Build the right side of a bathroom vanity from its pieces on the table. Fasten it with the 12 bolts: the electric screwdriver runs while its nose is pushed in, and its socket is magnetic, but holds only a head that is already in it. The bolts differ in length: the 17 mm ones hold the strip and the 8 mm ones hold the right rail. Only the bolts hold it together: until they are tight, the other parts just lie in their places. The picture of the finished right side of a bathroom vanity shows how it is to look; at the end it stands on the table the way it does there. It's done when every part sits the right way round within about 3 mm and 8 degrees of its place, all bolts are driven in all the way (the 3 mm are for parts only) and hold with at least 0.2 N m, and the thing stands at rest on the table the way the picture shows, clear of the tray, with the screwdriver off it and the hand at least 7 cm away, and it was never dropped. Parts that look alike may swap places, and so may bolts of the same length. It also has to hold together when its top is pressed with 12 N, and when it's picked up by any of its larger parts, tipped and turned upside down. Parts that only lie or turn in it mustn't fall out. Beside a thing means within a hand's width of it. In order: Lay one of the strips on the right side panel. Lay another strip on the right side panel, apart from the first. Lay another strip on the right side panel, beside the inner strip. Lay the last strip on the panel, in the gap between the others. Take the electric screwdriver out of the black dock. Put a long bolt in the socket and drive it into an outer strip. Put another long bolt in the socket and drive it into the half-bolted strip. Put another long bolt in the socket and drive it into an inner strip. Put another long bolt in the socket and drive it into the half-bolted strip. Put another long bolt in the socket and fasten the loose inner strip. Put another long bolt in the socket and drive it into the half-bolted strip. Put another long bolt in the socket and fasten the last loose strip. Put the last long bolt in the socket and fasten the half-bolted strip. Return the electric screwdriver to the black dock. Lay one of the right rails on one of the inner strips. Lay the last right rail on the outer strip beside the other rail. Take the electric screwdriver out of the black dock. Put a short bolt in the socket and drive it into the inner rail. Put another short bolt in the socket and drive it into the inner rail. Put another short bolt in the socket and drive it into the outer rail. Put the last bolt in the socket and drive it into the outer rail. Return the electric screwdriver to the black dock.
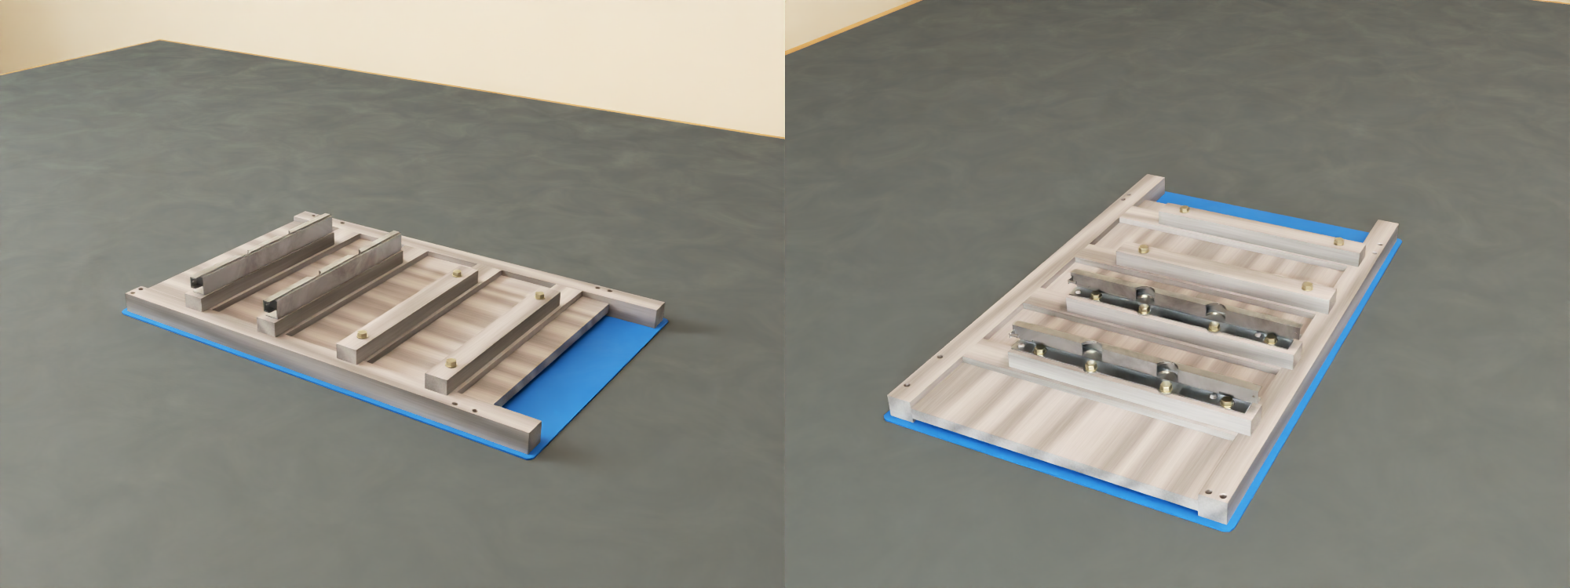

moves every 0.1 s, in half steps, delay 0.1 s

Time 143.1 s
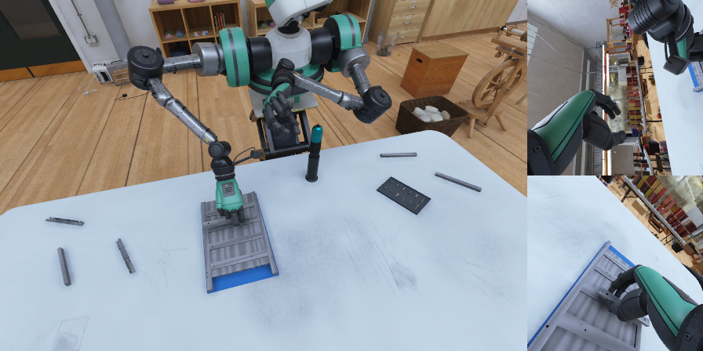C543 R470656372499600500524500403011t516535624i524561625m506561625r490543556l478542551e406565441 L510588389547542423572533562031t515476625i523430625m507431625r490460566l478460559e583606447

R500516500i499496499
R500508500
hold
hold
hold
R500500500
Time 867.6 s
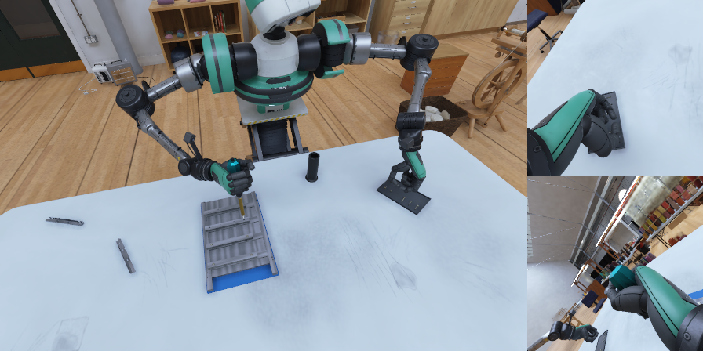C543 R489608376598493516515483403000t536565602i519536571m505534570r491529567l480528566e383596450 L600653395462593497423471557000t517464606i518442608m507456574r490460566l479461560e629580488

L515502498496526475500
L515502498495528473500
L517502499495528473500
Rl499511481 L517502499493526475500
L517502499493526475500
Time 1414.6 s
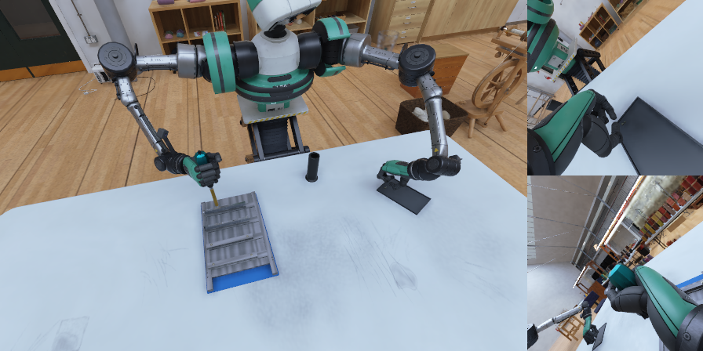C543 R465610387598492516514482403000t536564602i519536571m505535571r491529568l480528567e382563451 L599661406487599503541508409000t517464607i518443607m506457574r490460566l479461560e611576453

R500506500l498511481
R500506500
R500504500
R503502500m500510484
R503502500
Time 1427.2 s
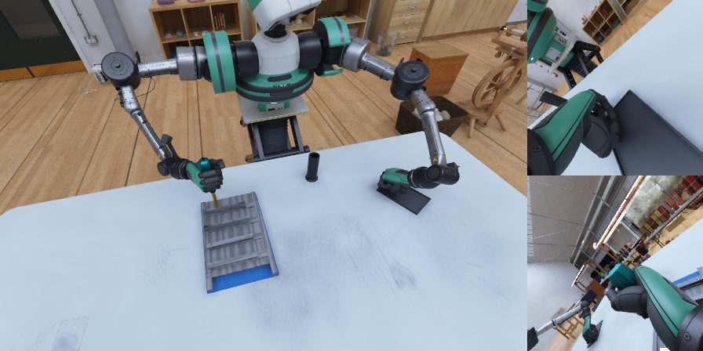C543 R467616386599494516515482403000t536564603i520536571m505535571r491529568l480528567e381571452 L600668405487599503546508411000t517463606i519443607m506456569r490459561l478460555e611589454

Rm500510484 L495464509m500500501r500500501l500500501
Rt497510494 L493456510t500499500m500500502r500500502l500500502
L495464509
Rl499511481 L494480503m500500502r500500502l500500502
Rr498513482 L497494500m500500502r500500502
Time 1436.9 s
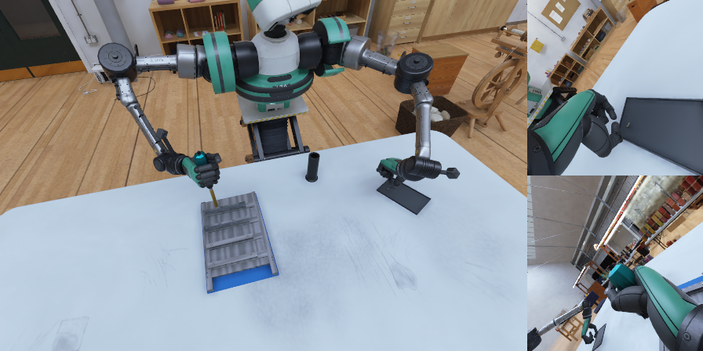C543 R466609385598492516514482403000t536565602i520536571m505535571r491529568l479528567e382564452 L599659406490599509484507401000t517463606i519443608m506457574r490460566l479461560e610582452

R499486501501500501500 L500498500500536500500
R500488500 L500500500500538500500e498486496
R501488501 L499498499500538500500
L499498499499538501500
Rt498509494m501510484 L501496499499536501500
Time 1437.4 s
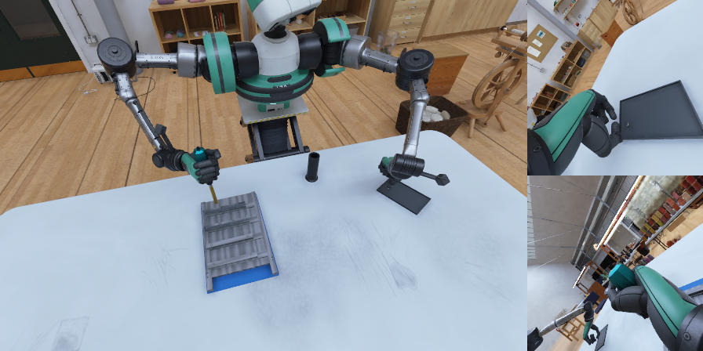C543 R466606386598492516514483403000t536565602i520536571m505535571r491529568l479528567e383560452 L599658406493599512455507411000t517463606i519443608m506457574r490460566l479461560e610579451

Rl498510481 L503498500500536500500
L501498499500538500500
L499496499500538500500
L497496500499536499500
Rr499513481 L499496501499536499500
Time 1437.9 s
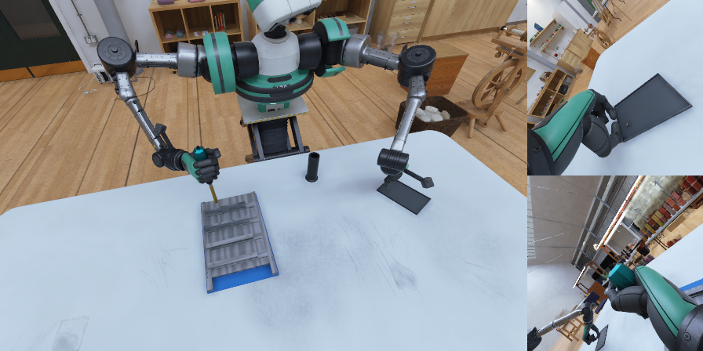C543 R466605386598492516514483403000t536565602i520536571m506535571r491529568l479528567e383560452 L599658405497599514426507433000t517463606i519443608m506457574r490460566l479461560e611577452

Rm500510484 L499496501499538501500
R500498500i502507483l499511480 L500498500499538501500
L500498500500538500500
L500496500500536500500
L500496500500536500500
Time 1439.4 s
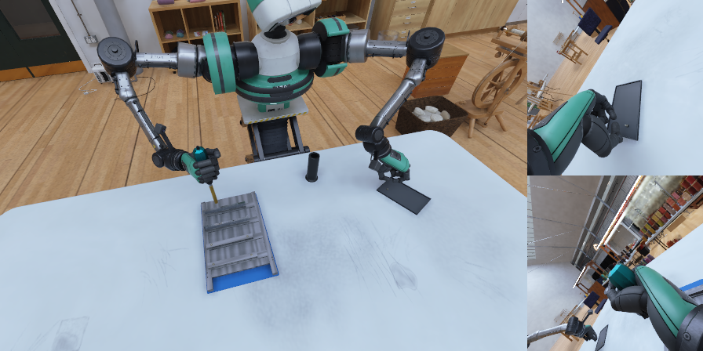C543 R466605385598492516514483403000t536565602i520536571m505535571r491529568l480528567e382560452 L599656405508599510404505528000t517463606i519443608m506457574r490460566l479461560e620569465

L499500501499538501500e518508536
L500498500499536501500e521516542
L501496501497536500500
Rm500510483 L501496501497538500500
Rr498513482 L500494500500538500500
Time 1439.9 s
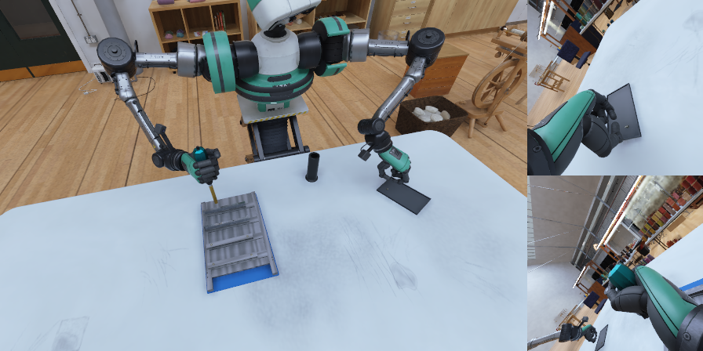C543 R466606386598492516514483403000t536565602i520536571m505535571r491529568l480528567e382561452 L599655405510599506419505558000t517463606i519443608m506457574r490460566l479461560e625572475

Rl498510480 L500498503500536500500
L499504501499534501500e514518543
L500514500499530501500
L501526501500520500500
Rt497509495 L500532500
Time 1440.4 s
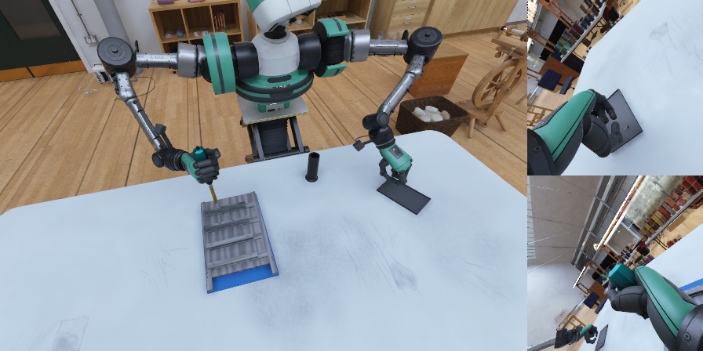C543 R466606386598492516514483403000t536565602i520536571m505535571r491529568l479528567e383560452 L599655405511599503439505579000t517463606i519443608m506457574r490460566l479461560e629574485

Rl499511480 L499528501
Ri501507482 L500512500499500501500
hold
hold
hold
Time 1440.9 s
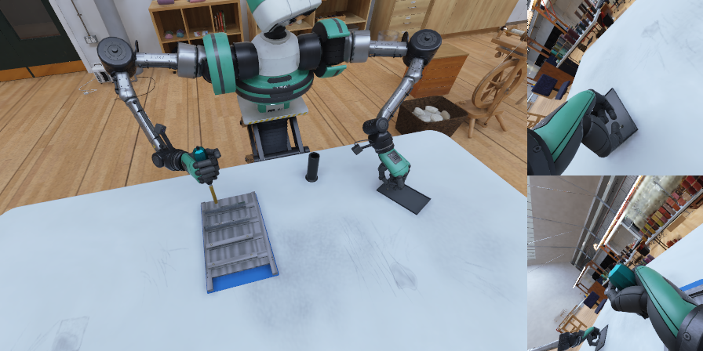C543 R466605385598492516514483403000t536564603i520536571m505535571r491529568l479528567e383560452 L599661404511599502444505583000t517463606i519443608m506457574r490460566l479461560e628576485

hold
hold
hold
hold
hold
Rm501510484
hold
hold
hold
hold
Rt498509494m500510484
hold
hold
hold
hold
hold
Rm499510484
Rr499513481
hold
hold
hold
hold
hold
hold
hold
Rm500510484
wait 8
Rr498513482
hold
Rl498510479
hold
hold
L499498501
Rm501510484l499511480 L500482500
L501460499
L501436499
L499418501
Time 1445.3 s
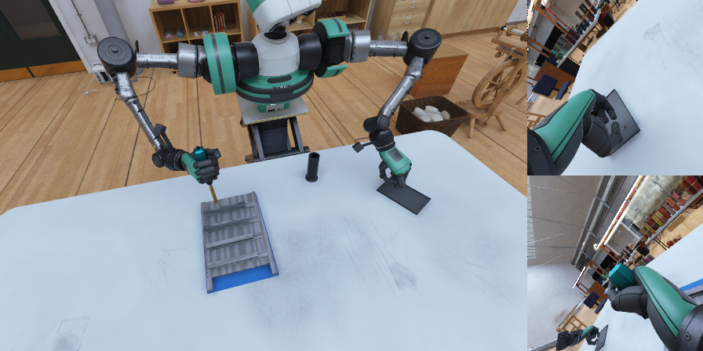C543 R466605385598492516514483403000t536565602i520536571m506535571r491529568l479528567e383560452 L599657404511599502444505583000t517463606i519443608m506457574r490460566l479461560e629575486

L500424503
L500444500
Rm500510484 L500470500
L500488500
hold
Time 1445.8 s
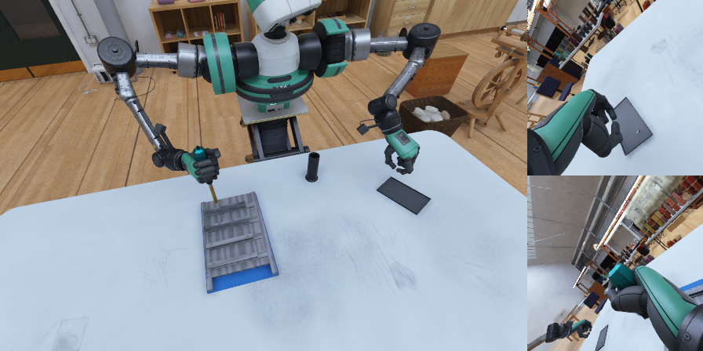C543 R466605386598492516514482403000t536565602i520536571m506535571r491529568l479528567e383560452 L599642404511599501444505583000t517463606i519443608m506457574r490460566l479461560e630572491

hold
hold
Rm499510484
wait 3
Ri501507483
L501500501501498501500
L506504500500490506500
L511508500500478511500
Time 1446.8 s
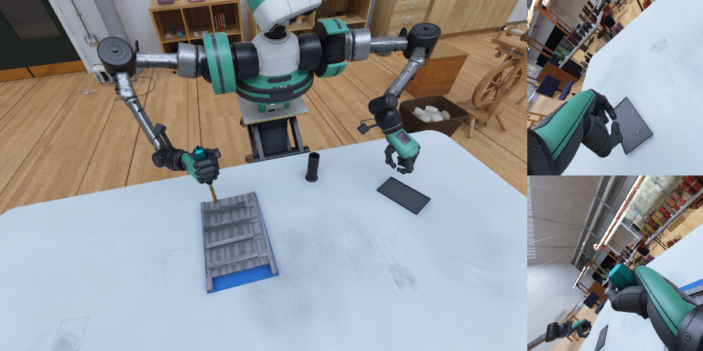C543 R466605386598492516514483403000t536565602i520536571m505535571r491529568l479528567e383560452 L599642404511599502443504582000t517463606i519443608m506457574r490460566l479461560e630572491

L517512499502464515500
Rm500510483 L521516501502450521500e495494479
L524522501502438524500
Rl499511480 L527522500501428525500
L528524502502416527500e493500469
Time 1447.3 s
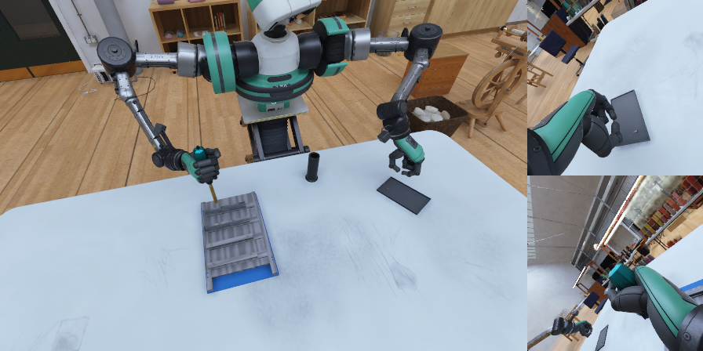C543 R466605385598492516514482403000t536565602i520536571m505535571r491529568l479528567e382560452 L603645404494600504418493557000t517463606i519443608m506457574r490460566l479461560e629572487

L527520500502406527500
L524516501502398524500
L520514502505392521500e489500462
L513512504508390518500
Rr499513481 L507506504510388515500
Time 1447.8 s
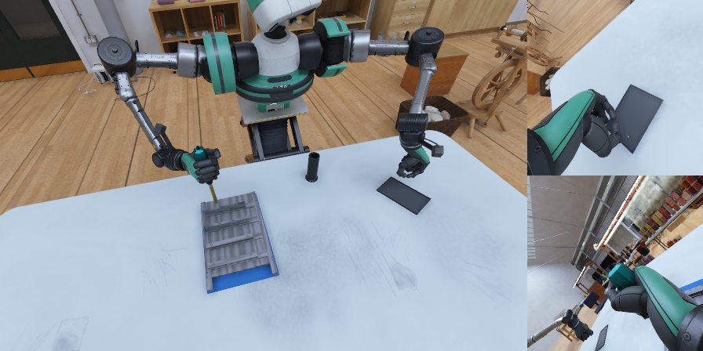C543 R466605386598492516514483403000t536565602i520536571m505535571r491529568l479528567e383560452 L609651403472595488410470467000t517463606i519443608m506457574r490460566l479461560e627572479

L500504506516388512500
L493500505520392508500e481504458
Rm501510484 L487494505523398505500
L482488505526406505500
L477486504527414503500
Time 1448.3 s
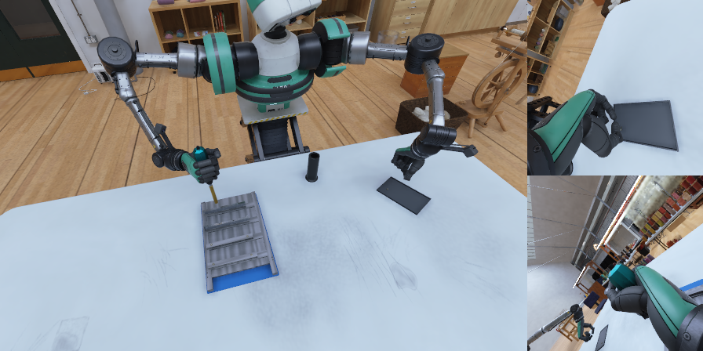C543 R466605385598492516514483403000t536565602i520536571m506535571r491529568l480528567e383560452 L608651404482596480480477405000t517463606i519443608m506457574r490460566l479461560e623574469

L476484502527424503500
L476484499527434503500
Rm500510484 L477484501526446502500
L482484499523458502500
L484488499517468502500
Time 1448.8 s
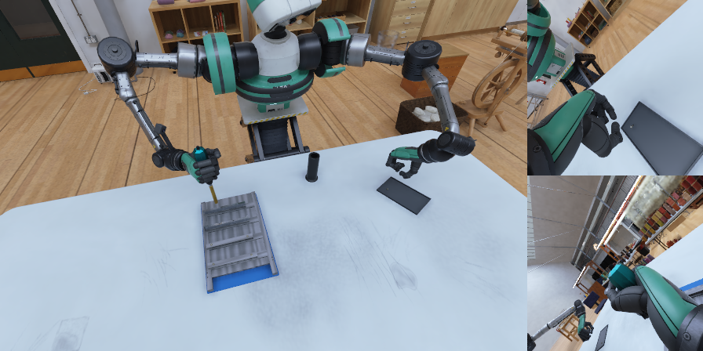C543 R466605385598492516514483403000t536565602i520536571m506535571r491529568l480528567e383560452 L603647405488599493536498407000t517463606i519443608m506457574r490460566l479461560e619577462

L490492499511480502500
L496494502504490501500
hold
Rm499510484
L500500500500500500500
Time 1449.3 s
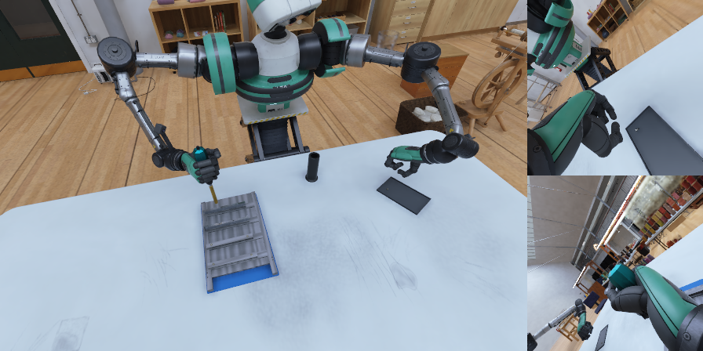C543 R466605386598492516514482403000t536565602i520536571m506535571r491529568l480528567e383560452 L601645405488599500551506414000t517463606i519443608m506457574r490460566l479461560e618577461

hold
hold
hold
Rr498513482
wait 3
Rm500510484l498511481
L499506501
L500522503
L500542503
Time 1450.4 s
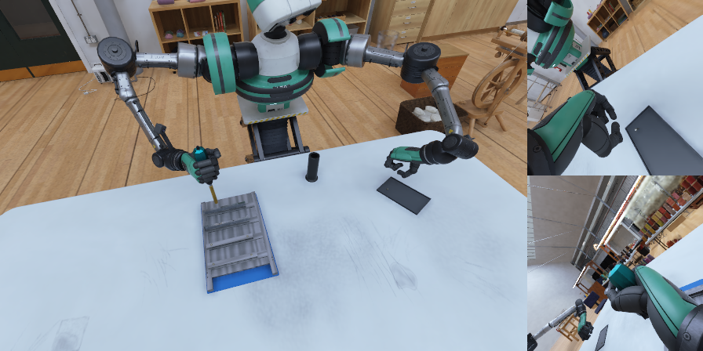C543 R466605386598492516514483403000t536565602i520536571m505535571r491529568l479528567e383560452 L600647405488599500551506414000t517463606i519443608m506457574r490460566l479461560e618578461

L500558500
L499558499
Rl499511480 L500548500
L501532501
hold
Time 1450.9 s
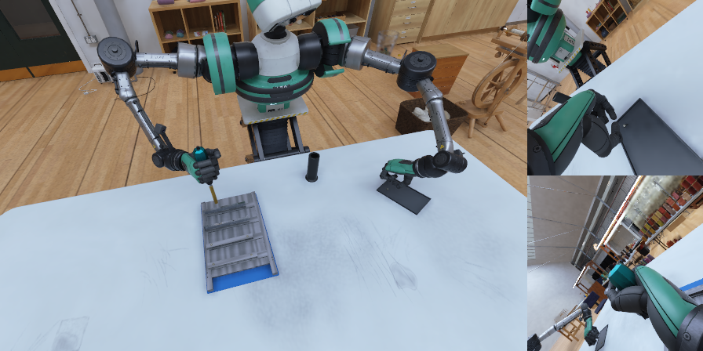C543 R466605385598492516514483403000t536565602i520536571m505535571r491529568l479528567e383560452 L600660405488599501551507414000t517463606i519443608m506457574r490460566l479461560e616583458

Ri502507482
L500498500
hold
Rm501510484
hold
Rt498509494
hold
hold
Rm500510484
Ri501507482
hold
hold
hold
Rm499510484
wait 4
L499510501500496500500
L499520501500490500500
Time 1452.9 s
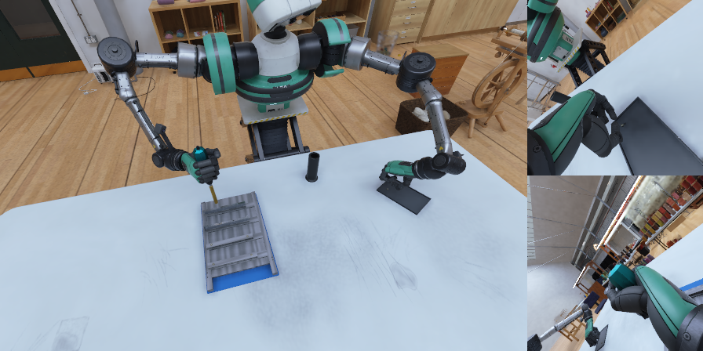C543 R466605385598492516514483403000t536565602i520536571m505535571r491529568l479528567e383560452 L600661405488599500551507414000t517463606i519443608m506457574r490460566l479461560e615584458

L499524501500490500500
L500522500500492500500
L500520500
L500514500500498500500
Rm500510484 L500508500
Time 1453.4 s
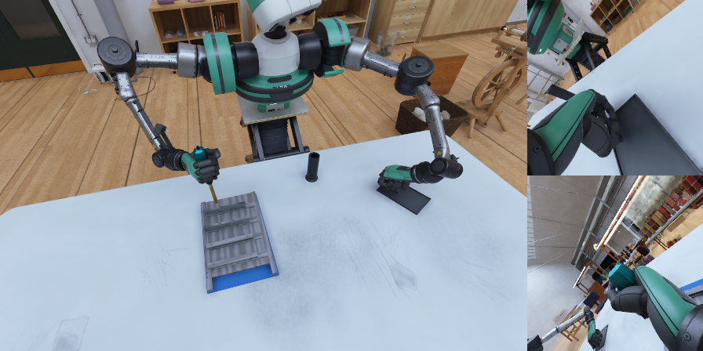C543 R466605385598492516514483403000t536565602i520536571m505535571r491529568l479528567e383560452 L600666405488599500557507418000t517463606i519443608m506457574r490460566l479461560e615587458

Rr499513481
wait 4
L501500501
L501502501
Ri501507483 L499504501
L499504501
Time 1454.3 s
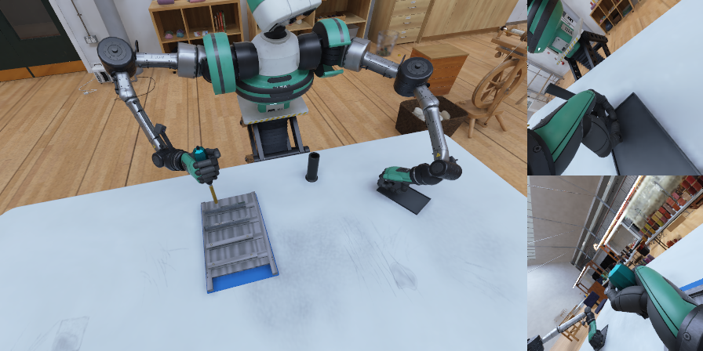C543 R466605385598492516514483403000t536565602i520536571m505535571r491529568l479528567e383560452 L600668405488599500557507418000t517463606i519443608m506457574r490460566l479461560e614588457

hold
L500502500i500501500
L500504500t500496500i500505500
Rt497509495 L500506500
hold
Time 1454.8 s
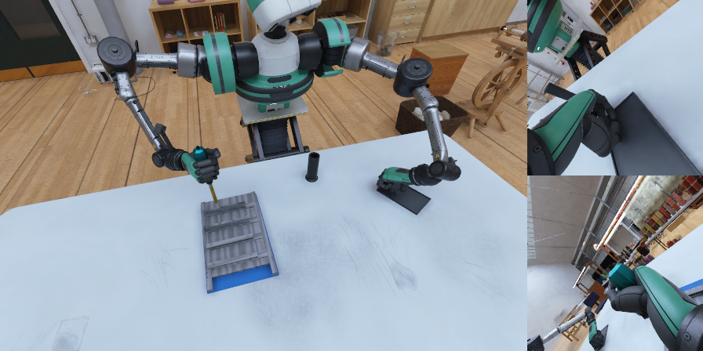C543 R466605386598492516514482403000t536565602i520536571m505535571r491529568l479528567e383560452 L600668405488599500557507418000t517462606i519444608m506457574r490460566l479461560e614588457

L503504500t500497500i500504500
L503504500t500500499i500501499r500500499l500500499
Lt501499499i501502499m500500497r500500497l500500498
Rm501510484 Lt501498499i501503499l500500497
Rr498513482 Lm500500497r500500497
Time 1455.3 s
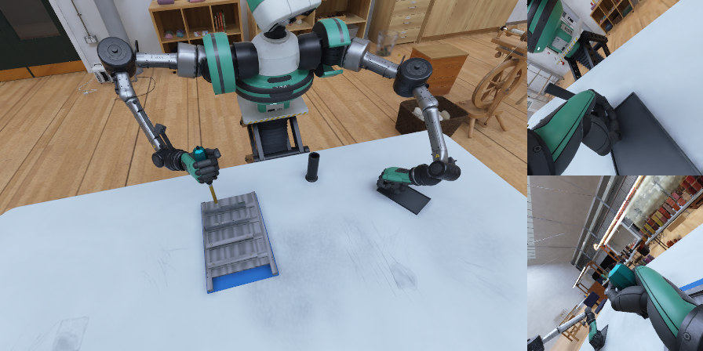C543 R466605386598492516514483403000t536565603i520536571m505535571r491529568l479528567e383560452 L600668405488599500557507418000t517460606i519446607m507457573r490460564l479461558e614588457

Lm500500497r500499498l500499498
Lr500499498l500499498
Lm500500498r500499498
Rm500510484
hold
hold
hold
hold
hold
Rt498510494m499510484
hold
hold
hold
hold
Rt498510493
hold
hold
hold
hold
Ri501507482m500510483
hold
Rl498511481
hold
hold
hold
hold
hold
Rl499511480
hold
Rt497509494m501510484
hold
hold
hold
hold
Rm500510484
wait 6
Rm499510484
hold
Rr499513481
hold
R503498503 L503500500t500499499i500502499
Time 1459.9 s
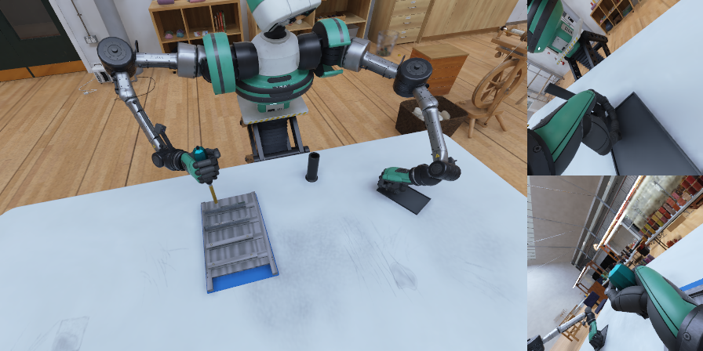C543 R466605386598492516514482403000t536565602i520536571m505535571r491529568l479528567e383560452 L600668405488599500557507418000t518459606i519446608m507457569r490459561l479460555e614588457

R509498505497498500500t498509495 L501488501
R515498511494496497500 L500476500
R520496516493494493500 L500462500r500500501
R525496520491494492500m500510484 L494456500497500500500m500500501l500500501
R531496526490494493500 L487454499492502503500
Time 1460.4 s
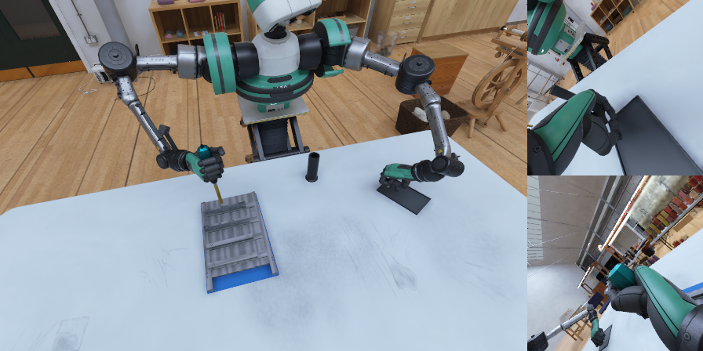C543 R469605388597488519517478404000t536565603i520536571m505535571r491529568l479528567e382564452 L600663405488599500557507418000t518460606i519447608m507457569r490459561l479460555e615586458

R535496527488494492500 L482462499482502505500
R536494528487492491500 L477474495473502508500
R539494528485492489500 L472486495468504508500
R539496528487492491500 L467490494465504508500
R539496525488492489500t498510493 L467490494464504510500
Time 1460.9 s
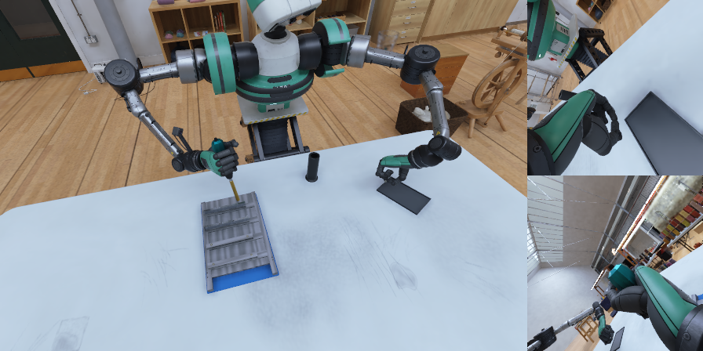C543 R478604395594481527520466408000t536565603i520536571m505535571r491529568l479528567e380576452 L594656403483596479555492417000t518460606i519447608m507457569r490459562l478460556e621581467

R541494527488490489500 L470490494464504510500
R541494527487490491500 L470492494464506510500
R539496525487492491500r498513482 L469492493465506508500
R539496525487492491500 L469492493465504508500
R538498527485492489500t498509494 L467492494465504511500
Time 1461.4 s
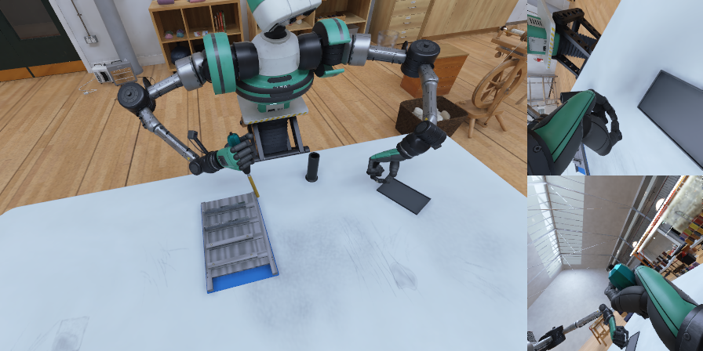C543 R489603402589475537523454414000t536565602i520536571m505535571r491529568l479528567e382595454 L585653400474583451553470421000t518460606i519447608m507457570r490459562l478460556e627581478

R539496528485492489500 L469494495465504511500
R539496528487492491500 L470494494464504510500
R539494528487492491500m501510484 L470494494463504507500
R539496528487490491500 L469496493465504508500
R539496528487490491500 L467496494464506510500
